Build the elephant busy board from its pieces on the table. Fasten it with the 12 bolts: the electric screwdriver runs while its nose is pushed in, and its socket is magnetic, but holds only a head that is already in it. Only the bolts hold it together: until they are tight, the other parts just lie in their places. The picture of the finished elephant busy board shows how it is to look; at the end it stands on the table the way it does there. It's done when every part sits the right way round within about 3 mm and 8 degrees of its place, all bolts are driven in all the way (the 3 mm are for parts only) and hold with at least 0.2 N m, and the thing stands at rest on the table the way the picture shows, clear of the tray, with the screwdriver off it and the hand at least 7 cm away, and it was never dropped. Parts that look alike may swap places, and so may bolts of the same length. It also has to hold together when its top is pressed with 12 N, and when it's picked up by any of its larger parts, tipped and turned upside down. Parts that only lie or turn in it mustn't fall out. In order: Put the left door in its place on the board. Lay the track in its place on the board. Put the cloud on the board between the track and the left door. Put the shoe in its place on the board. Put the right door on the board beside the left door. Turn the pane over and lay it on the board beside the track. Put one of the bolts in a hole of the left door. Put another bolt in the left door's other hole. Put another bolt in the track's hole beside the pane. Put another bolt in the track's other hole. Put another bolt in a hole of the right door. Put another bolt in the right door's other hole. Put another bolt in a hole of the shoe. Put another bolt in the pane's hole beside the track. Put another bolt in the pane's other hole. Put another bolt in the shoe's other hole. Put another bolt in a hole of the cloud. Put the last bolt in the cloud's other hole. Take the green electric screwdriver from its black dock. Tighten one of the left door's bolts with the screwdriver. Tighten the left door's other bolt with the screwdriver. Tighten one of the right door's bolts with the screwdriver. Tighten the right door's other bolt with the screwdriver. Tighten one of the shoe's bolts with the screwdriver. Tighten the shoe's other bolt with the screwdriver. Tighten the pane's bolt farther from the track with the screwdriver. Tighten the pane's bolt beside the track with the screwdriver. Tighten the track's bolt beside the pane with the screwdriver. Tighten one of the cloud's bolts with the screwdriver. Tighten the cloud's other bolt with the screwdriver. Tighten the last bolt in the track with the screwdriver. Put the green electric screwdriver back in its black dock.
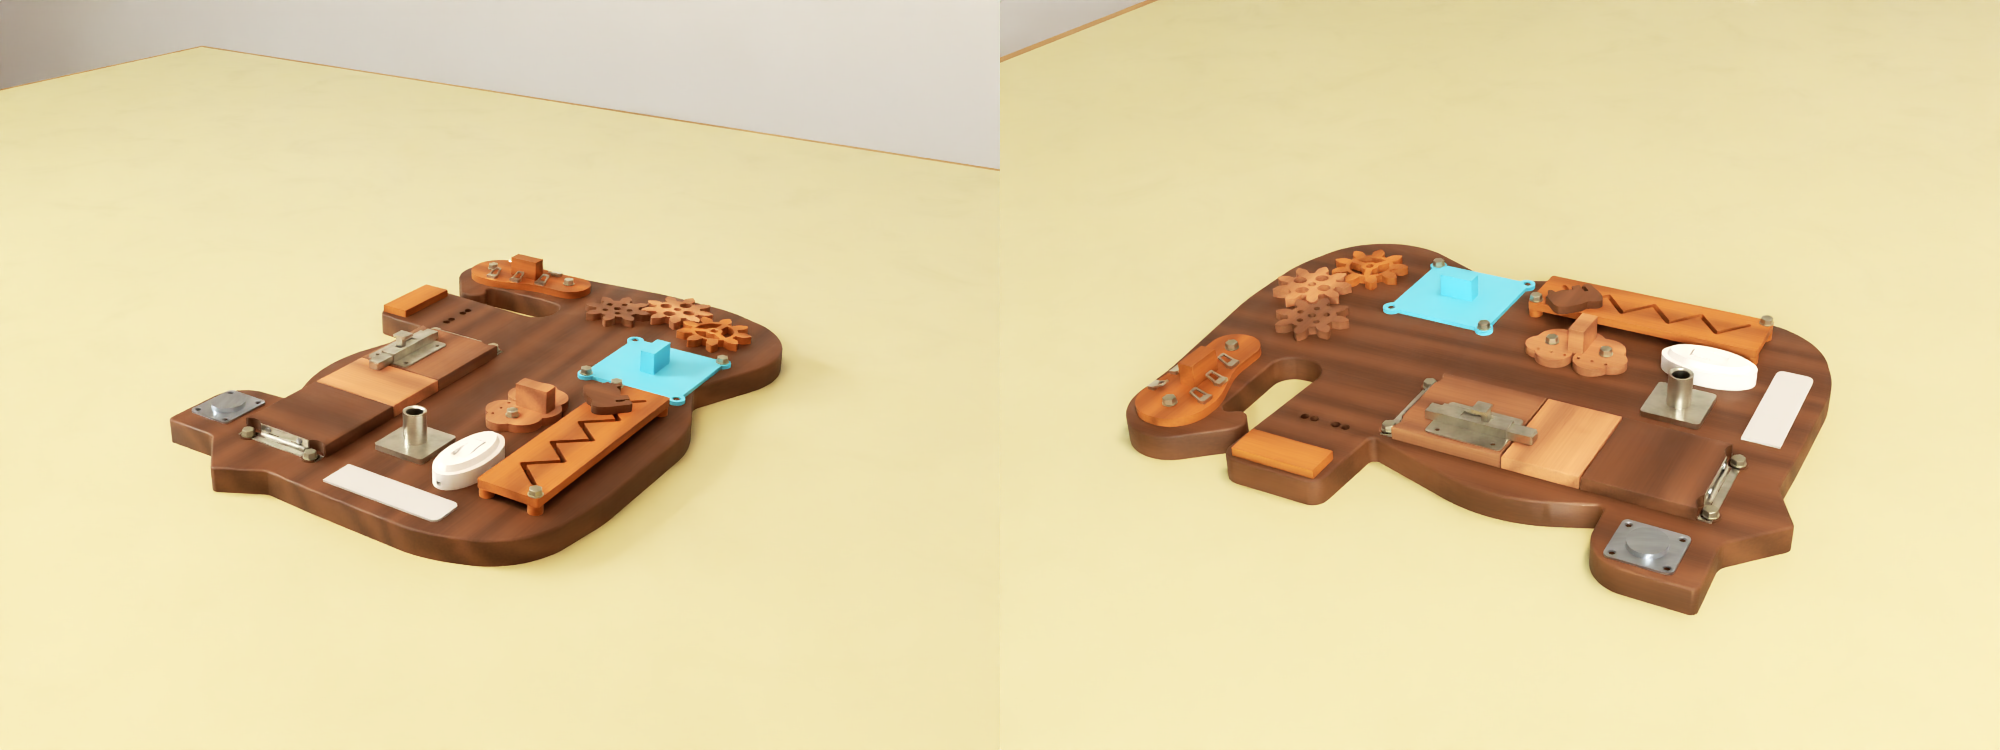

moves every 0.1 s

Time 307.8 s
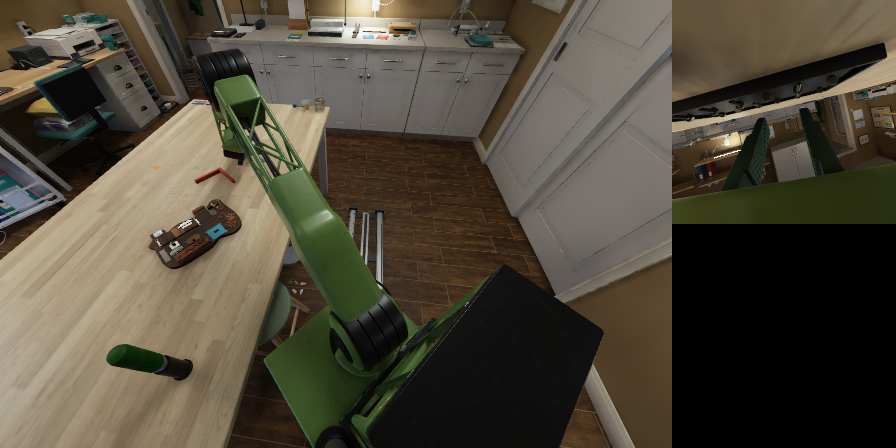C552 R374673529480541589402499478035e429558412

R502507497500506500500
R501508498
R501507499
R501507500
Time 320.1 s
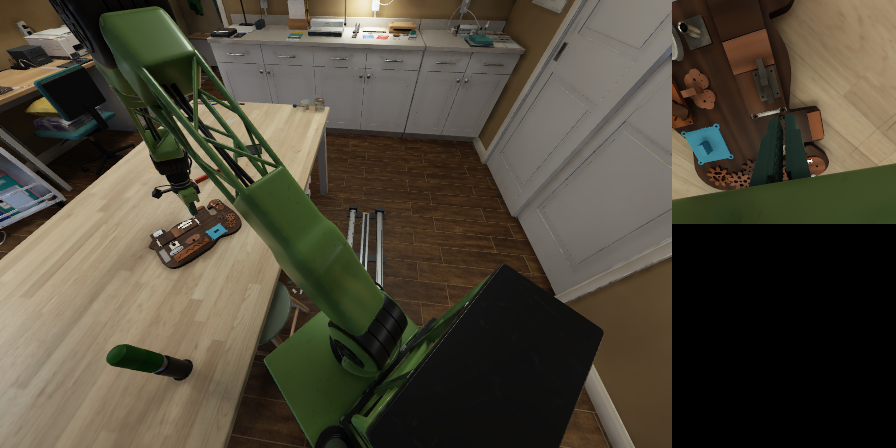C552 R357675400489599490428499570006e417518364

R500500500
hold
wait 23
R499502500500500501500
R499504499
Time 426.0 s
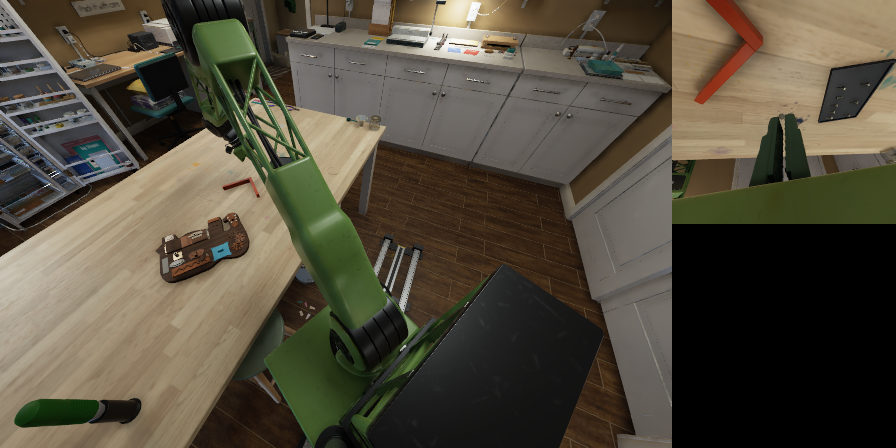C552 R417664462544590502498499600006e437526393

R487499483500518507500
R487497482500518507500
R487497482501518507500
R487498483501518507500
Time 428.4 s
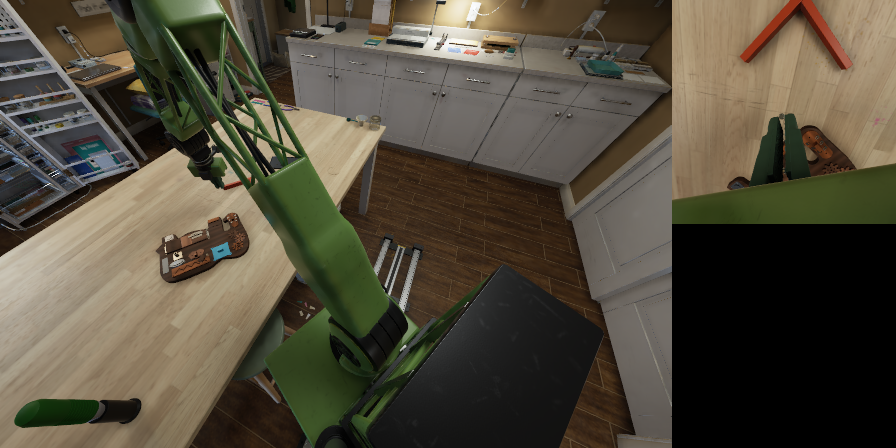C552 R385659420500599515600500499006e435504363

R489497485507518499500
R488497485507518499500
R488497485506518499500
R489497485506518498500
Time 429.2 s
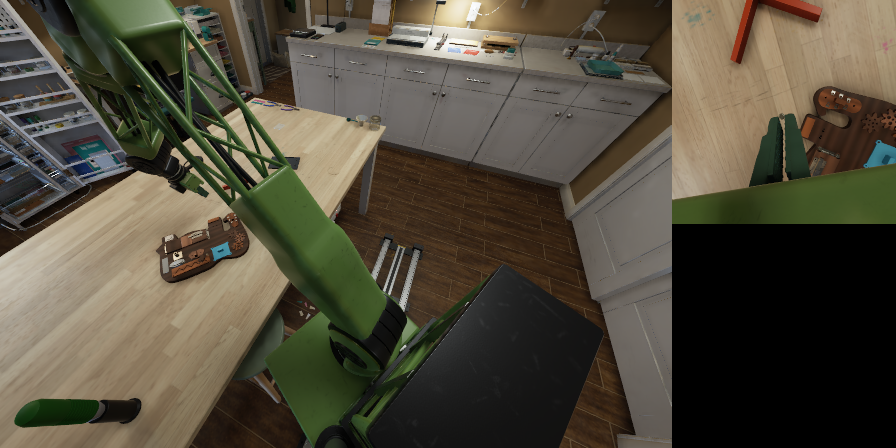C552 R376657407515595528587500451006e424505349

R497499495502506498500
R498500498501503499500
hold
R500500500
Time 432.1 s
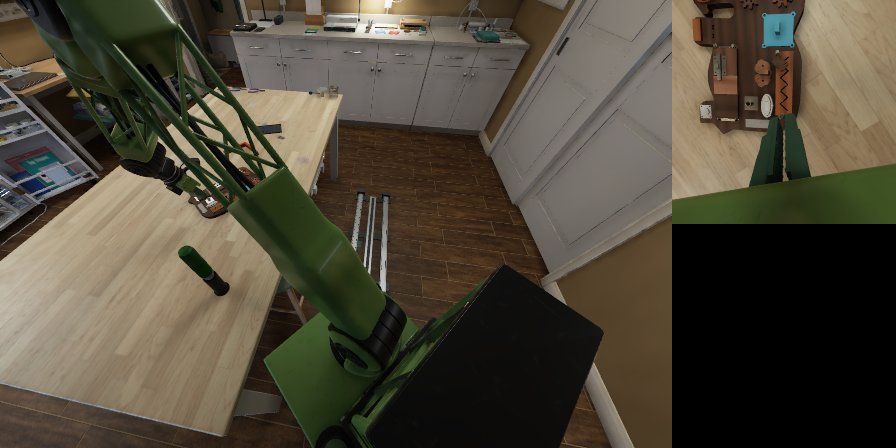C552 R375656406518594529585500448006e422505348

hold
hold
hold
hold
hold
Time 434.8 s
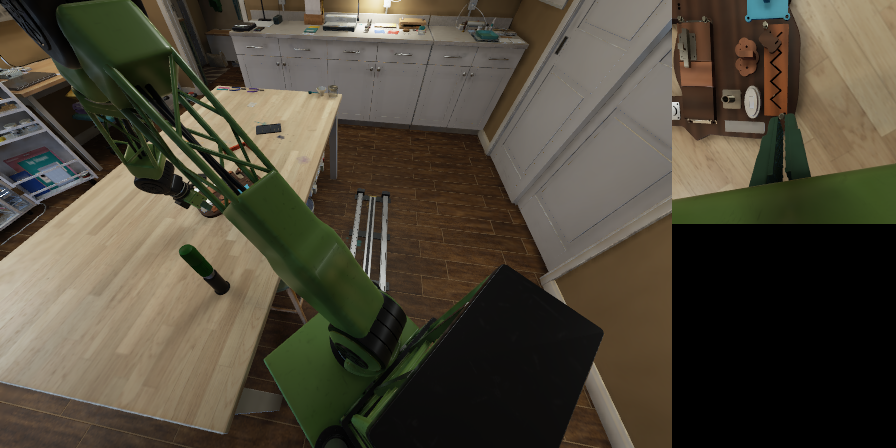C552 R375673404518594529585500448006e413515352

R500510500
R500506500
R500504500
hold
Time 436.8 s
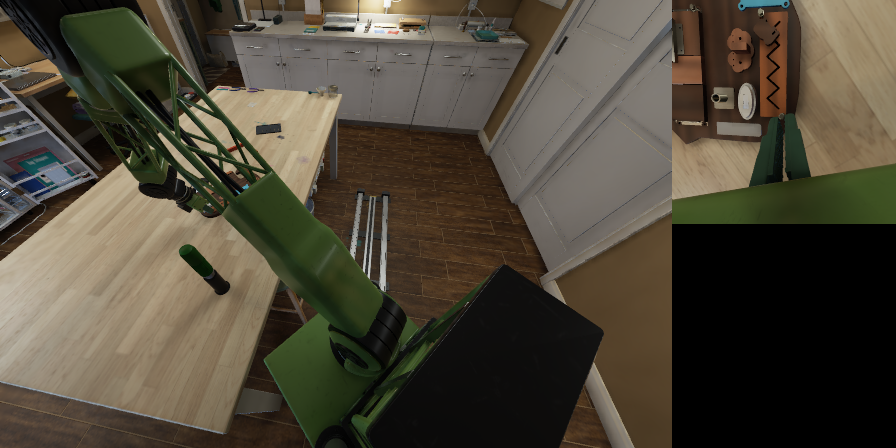C552 R375676404518594529585500448006e411517354

R500501500
R500501500
hold
R500501500
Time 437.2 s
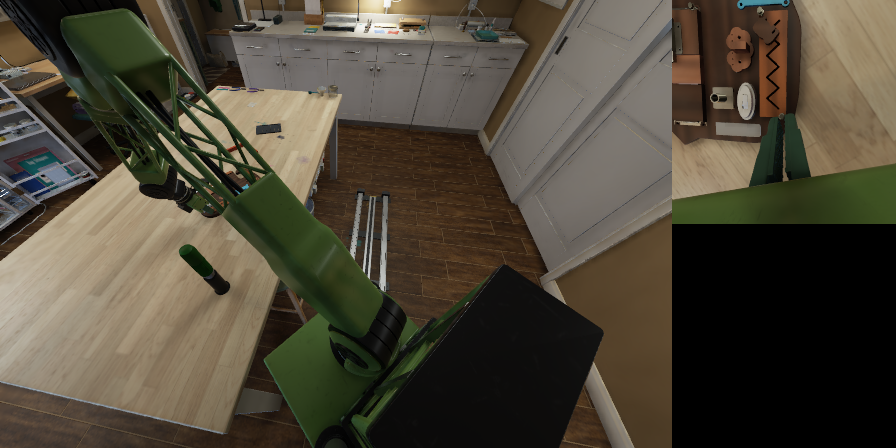C552 R375677404518594529585500448006e411517354

R500501500
R500502500
hold
R500501501
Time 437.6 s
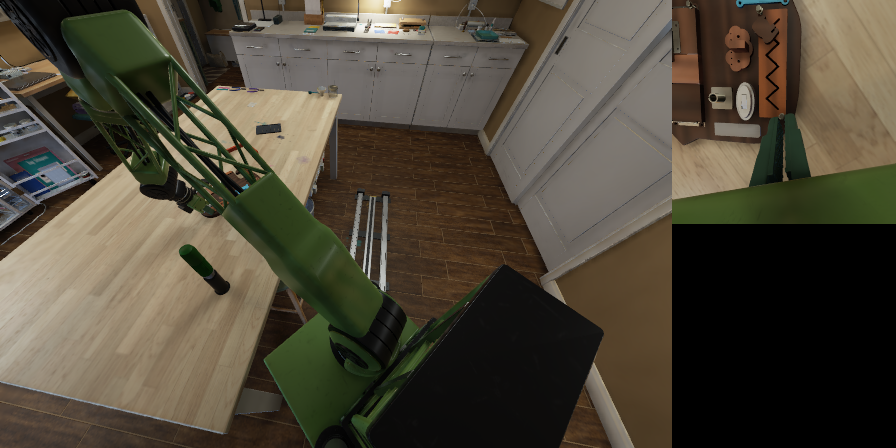C552 R375678404518594529585500448006e410518354

R500501501
R499502500
R500502500
R500502500
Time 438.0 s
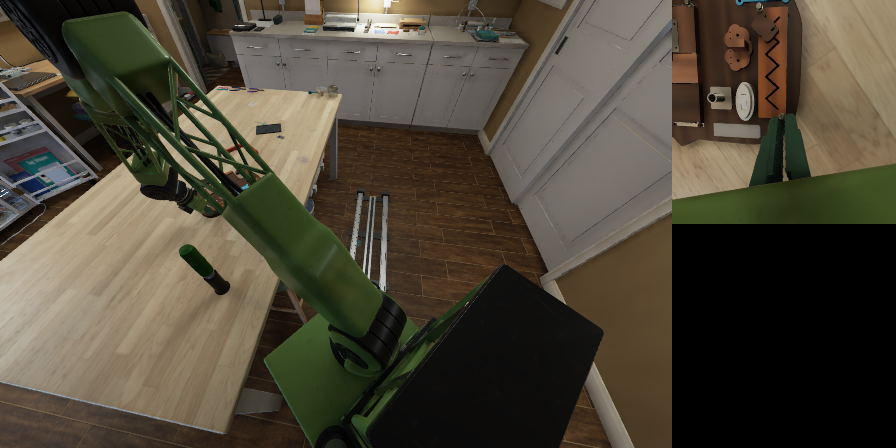C552 R374678405518594529585500448006e410518354

hold
R500501500
R500502500
hold
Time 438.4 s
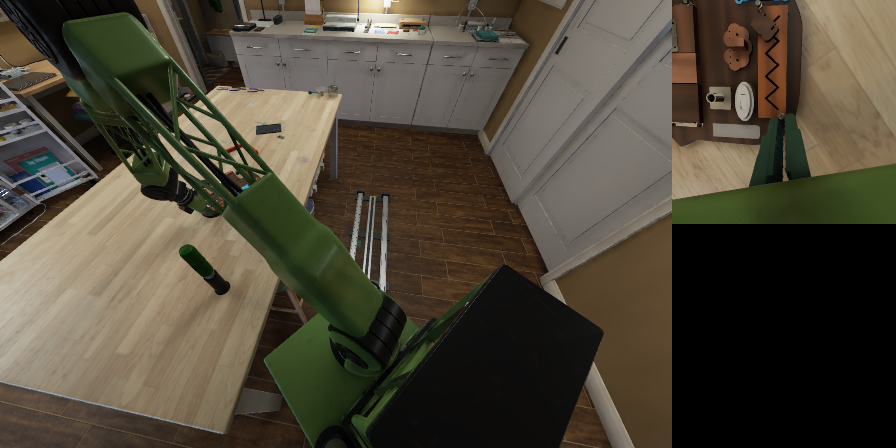C552 R374679405518594529585500448006e410518355

R500500500
hold
hold
hold
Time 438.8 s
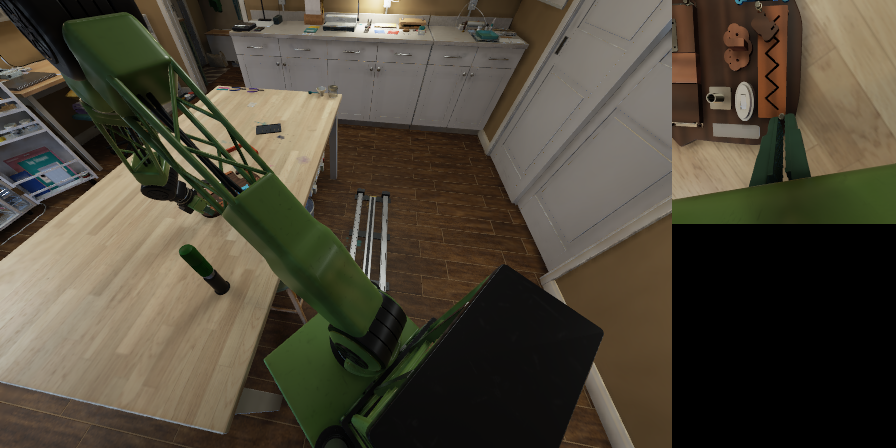C552 R374679404518594529585500448006e410518355

hold
hold
hold
hold
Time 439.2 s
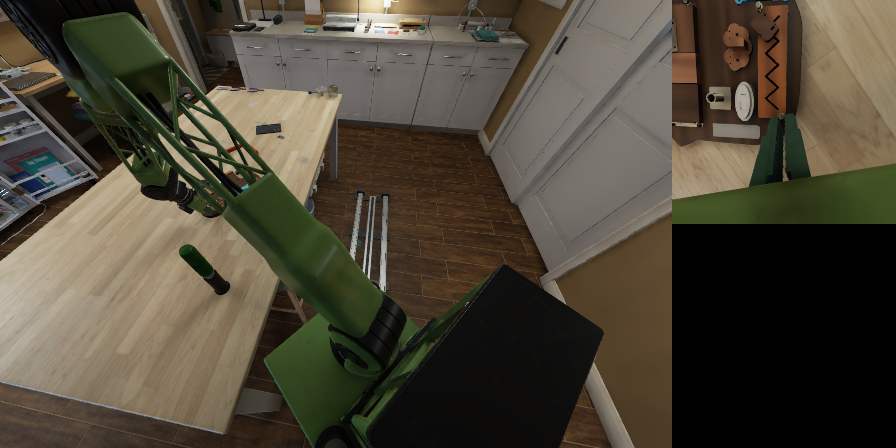C552 R374679405518594529585500448006e410518355

hold
hold
hold
hold
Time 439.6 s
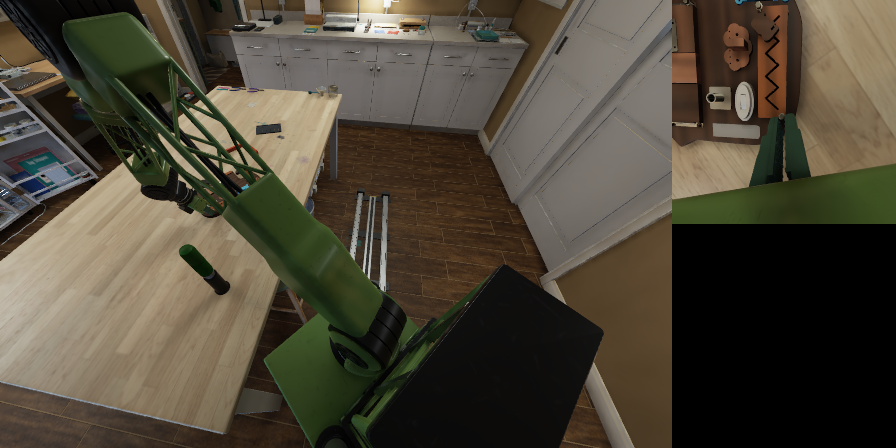C552 R374679405518594529585500448006e410518355

hold
hold
hold
hold
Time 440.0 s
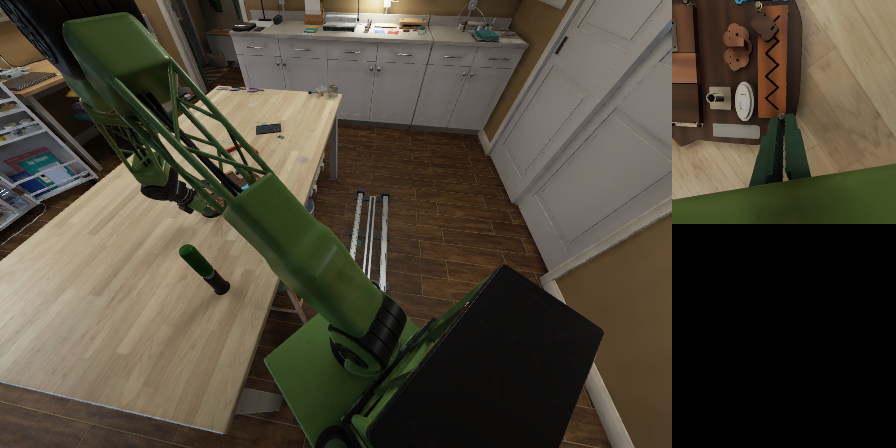C552 R374679405518594529585500448006e410518355

R500500500500500500514
R500500500500500500506
hold
hold
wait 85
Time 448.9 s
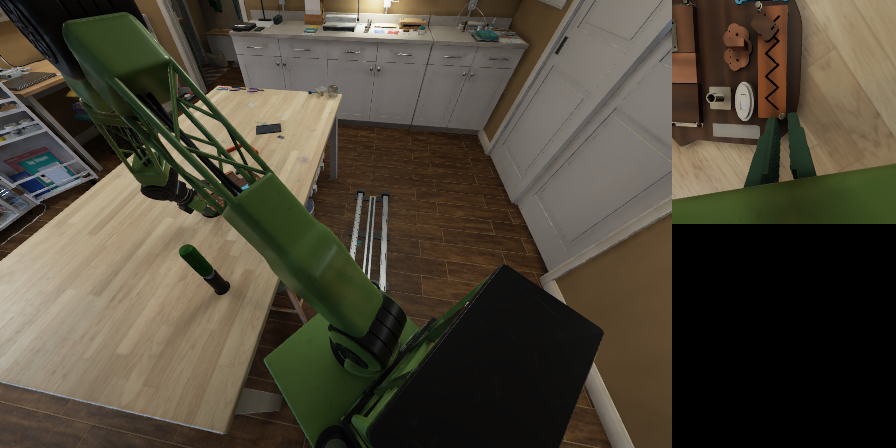C552 R374679405518594529585500448012e410518355

R500495500
R500483500
R500469500
R500461500
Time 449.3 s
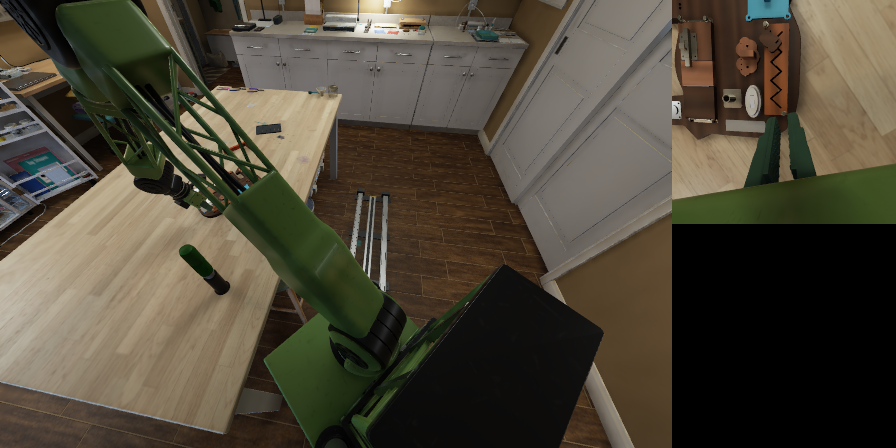C552 R374670405517594529586500448012e413514352

R500461500
R500469500
R500480500
R500492500
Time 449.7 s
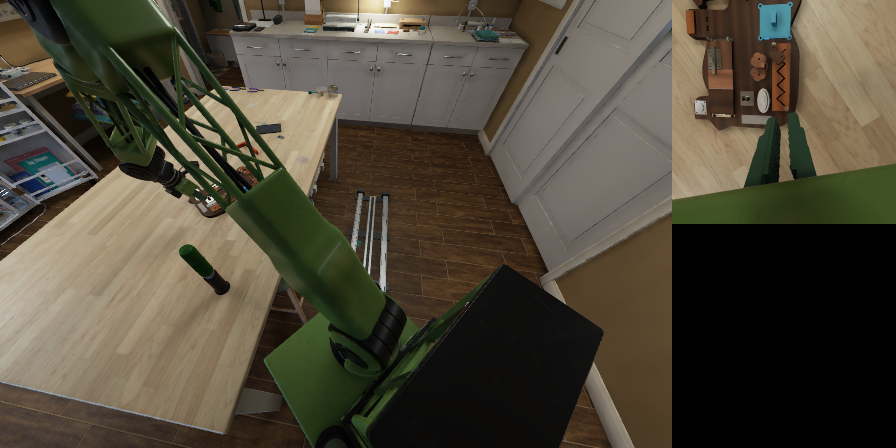C552 R374658404517594529585500448012e420506348

hold
hold
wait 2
B502497501
B506492502
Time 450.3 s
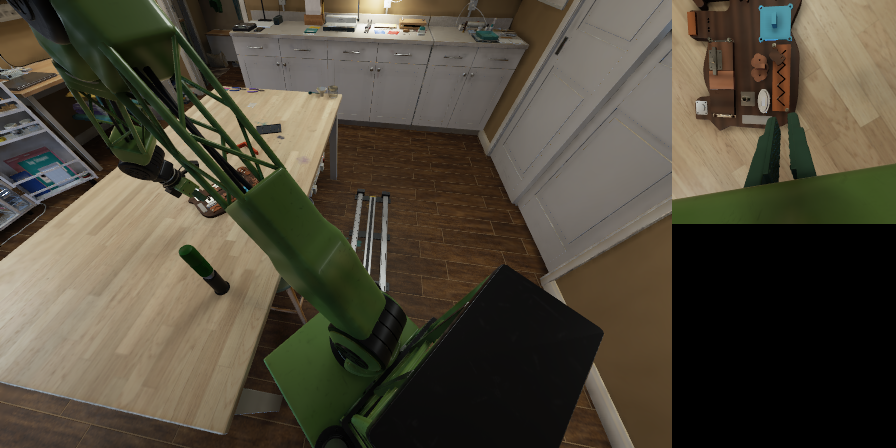C552 R374658405518594529585500448012e420506347

B512486504
B517480505
B522474507
B526469508
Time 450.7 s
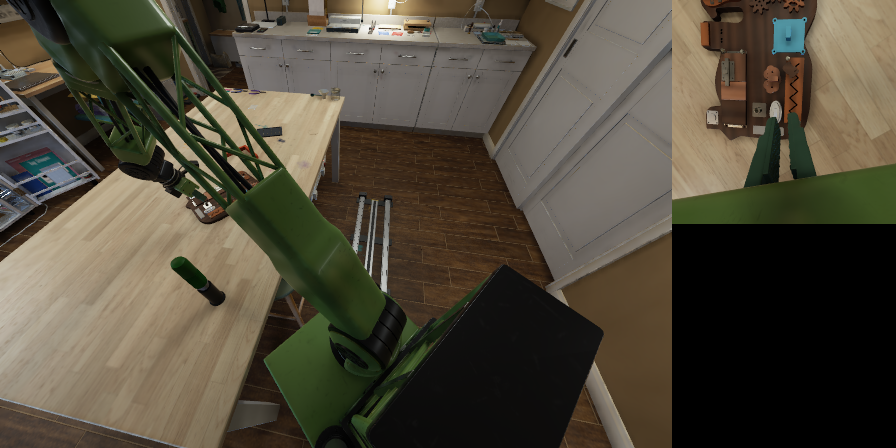C552 R374658405518594529585500448012e420506346

B529464509
B532460510
B536456511
B538452513
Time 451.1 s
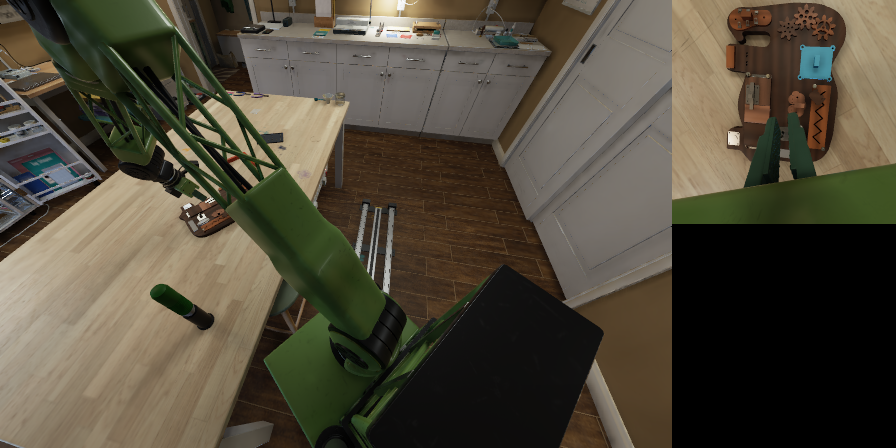C552 R374658405518594529585500448012e420506348

B540448514
B541445514
B542443514
B543442514
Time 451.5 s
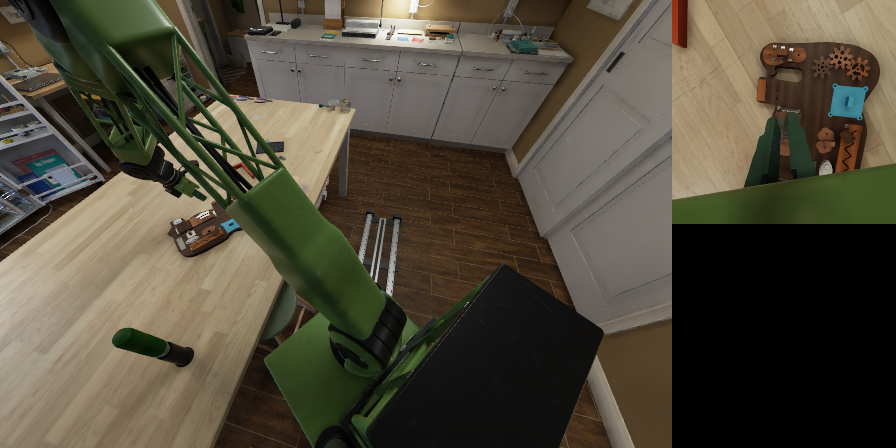C552 R374658405518594529585500448012e420506344

B542440514
B541440515
B541441515
B539442514
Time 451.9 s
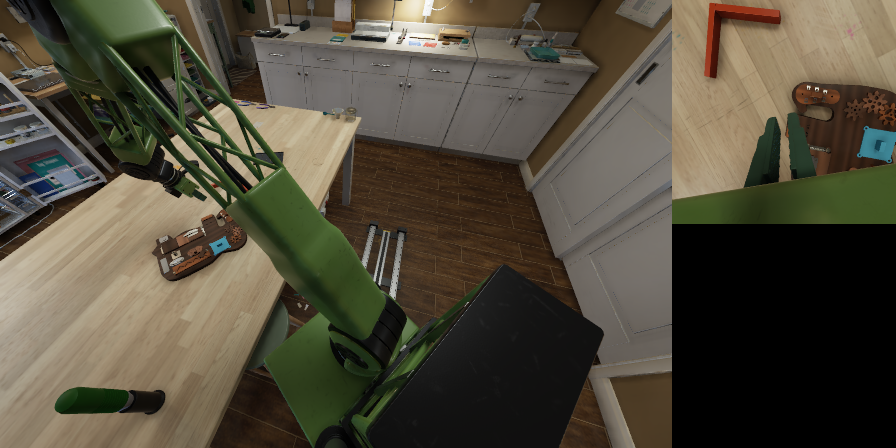C552 R375658404518594529585500448012e420506344

B536443513
B534446513
B531449512
B528453511
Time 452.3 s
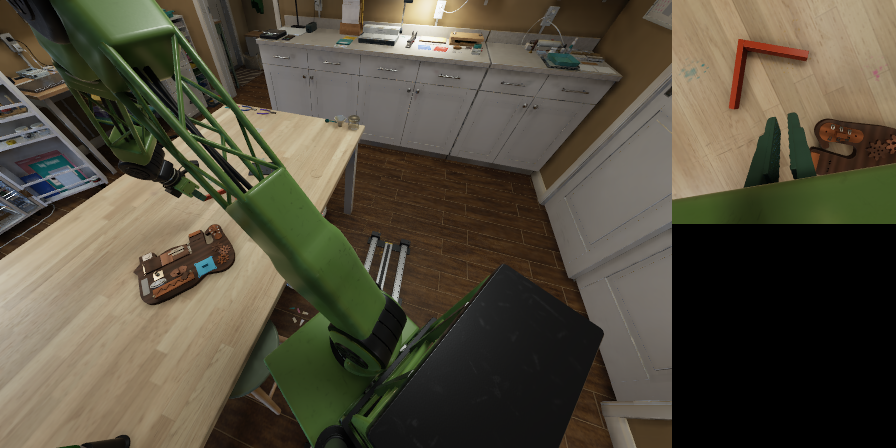C552 R374658404518594529585500448012e419506345

B525458510
B522463509
B518468507
B514474506
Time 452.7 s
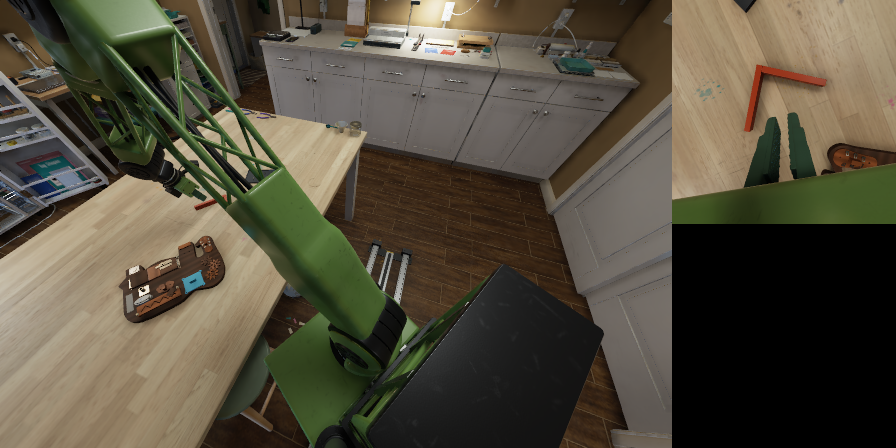C552 R375658404518594529585500448012e420506347

B511481504
B508487503
hold
hold
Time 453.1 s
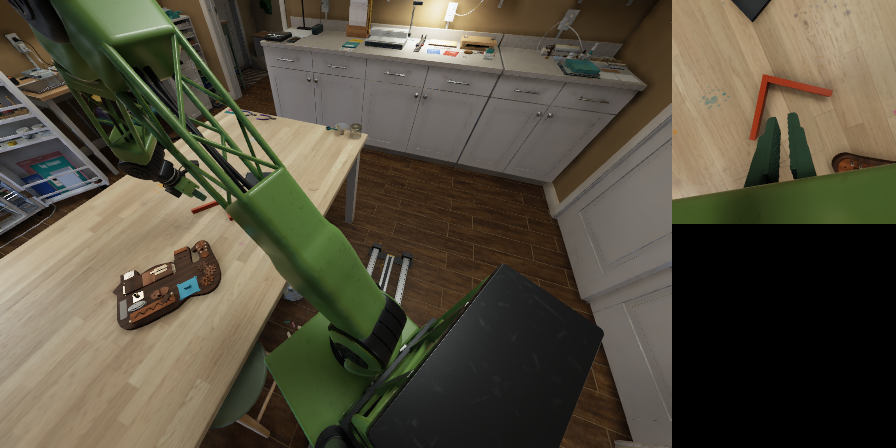C552 R374658404518594529585500448012e420506348

hold
hold
R500500500
hold
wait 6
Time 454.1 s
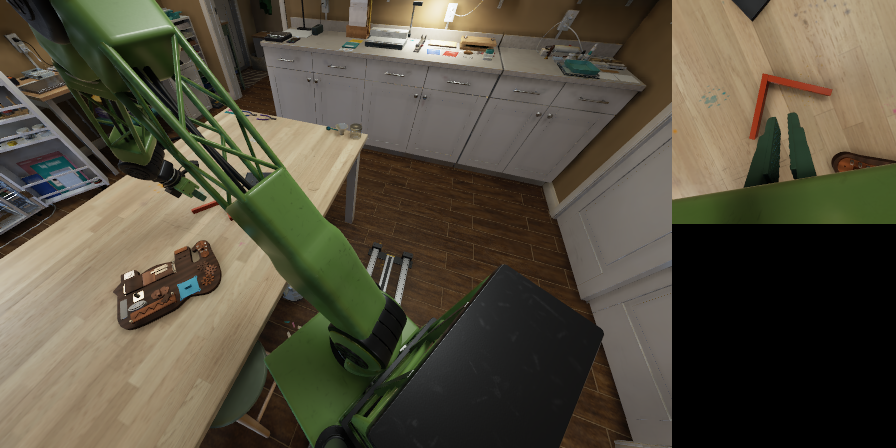C552 R374658404518594529585500448012e420506347

R502501503498499501500
R506503508494497504500
R510505512489496506500
R512507515487496507500
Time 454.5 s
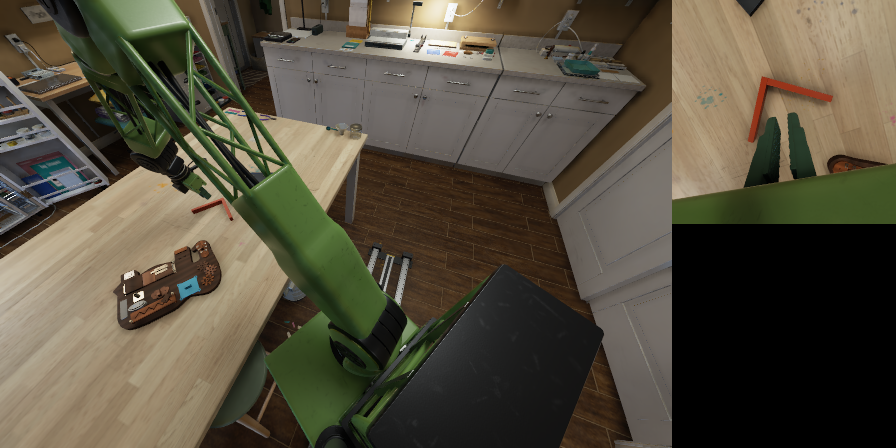C552 R377659408511597519588500452012e424506352

R512508516486495507500
R513507516486494507500
R513506517485494507528
R514506517484494507500
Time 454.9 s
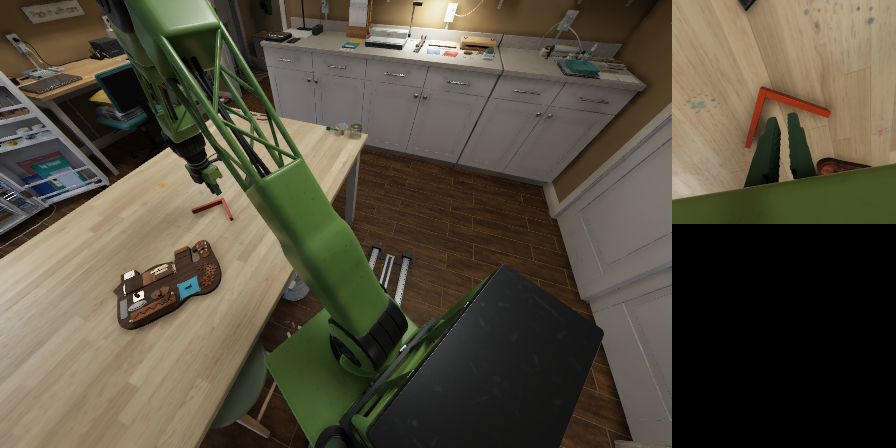C552 R383662415500600499591499459017e432507364

R515507517484494507500
R515507517483494507500
R514507517483494506500
R514506518483494506500
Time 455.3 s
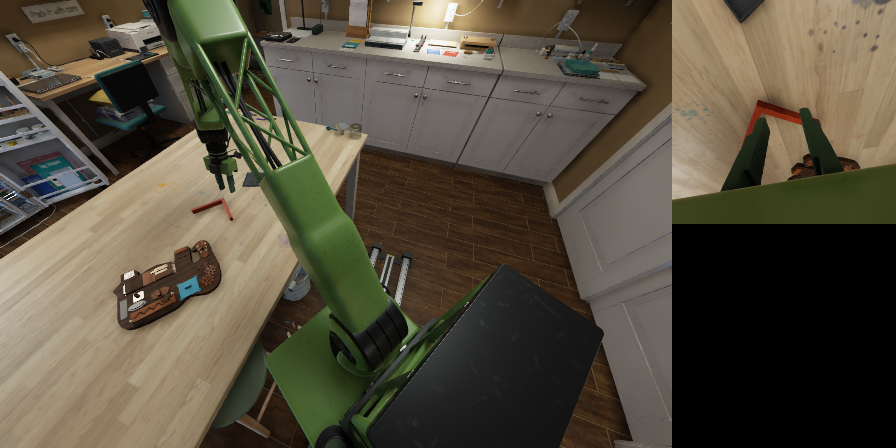C552 R390665422492596475595499468040e439513379

R515506517483494505500
R515507518483494505500
R514507517483494505500
R515507518483494504500
